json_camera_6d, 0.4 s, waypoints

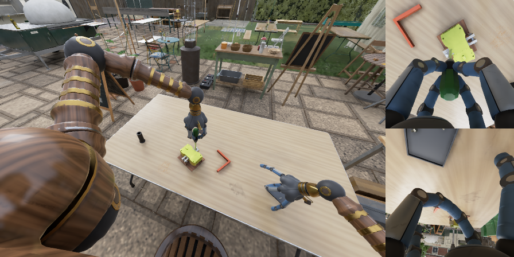R 443 342 769, -40 32 86, -91 -3 -42, 0, tips 0 -5 161, 117 0 176, 0 6 161, -118 0 176. L 18 42 821, 2 70 71, -52 62 -59, 25, tips 0 22 178, 22 0 179, 0 -23 178, -22 0 178. Base. Head 23 46. Camera 1636, 0 -70 -72
{"right": {"position": [0.443, 0.342, 0.769], "rotation": [0.111, 0.947, -0.302, -0.908, -0.027, -0.418], "gripper": 0.000, "thumb": [0.000, -0.005, 0.161], "index": [0.117, 0.000, 0.176], "middle": [0.000, 0.006, 0.161], "ring": [-0.118, 0.000, 0.176]}, "left": {"position": [0.018, 0.042, 0.821], "rotation": [0.855, 0.357, -0.375, -0.518, 0.618, -0.591], "gripper": 0.025, "thumb": [0.000, 0.022, 0.178], "index": [0.022, 0.000, 0.179], "middle": [0.000, -0.023, 0.178], "ring": [-0.022, 0.000, 0.178]}, "base": [0.000, 0.000, 0.000], "head": [0.394, 0.799]}

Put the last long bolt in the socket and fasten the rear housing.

{"right": {"position": [0.486, 0.379, 0.765], "rotation": [0.750, 0.614, -0.247, -0.635, 0.563, -0.528], "gripper": 0.006, "thumb": [0.000, -0.013, 0.163], "index": [0.145, 0.000, 0.158], "middle": [0.000, 0.013, 0.163], "ring": [-0.146, 0.000, 0.158]}, "left": {"position": [0.019, 0.045, 0.824], "rotation": [0.853, 0.362, -0.376, -0.521, 0.618, -0.589], "gripper": 0.010, "thumb": [0.002, -0.004, 0.162], "index": [-0.018, 0.000, 0.150], "middle": [0.001, 0.014, 0.153], "ring": [0.017, 0.000, 0.150]}, "base": [0.000, 0.000, 0.000], "head": [0.392, 0.799]}
